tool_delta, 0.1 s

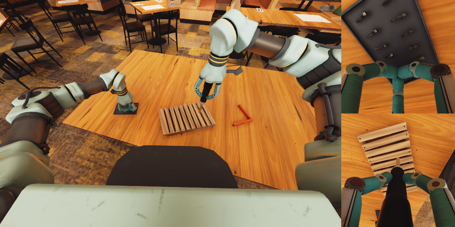R 158 360 366, 1 100 -1, -52 0 -85, 22, tips 0 -20 146, 14 8 146, -19 11 146. L -262 585 455, 0 100 0, -2 0 100, 0, tips 0 7 132, 7 -4 131, -7 -4 132. Base. Camera 602, 0 81 58, 100 0 0

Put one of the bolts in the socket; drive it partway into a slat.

R500500499500500500485t500521489i476486483m526484483 L500500485500500500499t500496497i495503497m506503496 B500500500
